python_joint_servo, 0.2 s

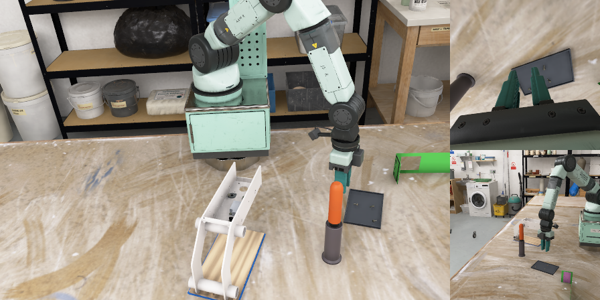R joints -40 48 10 109 -18 23 1, 311 310 856, 1 2 -100, -88 47 0, 23. Camera 1247 88 1579, -84 -8 -54, -4 100 -8
arm.servo_j([-0.693, 0.831, 0.171, 1.909, -0.309, 0.407, 0.014])
arm.gripper.move(0.023)

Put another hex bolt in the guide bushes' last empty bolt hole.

arm.servo_j([-0.789, 0.926, 0.150, 1.800, -0.290, 0.416, 0.085])
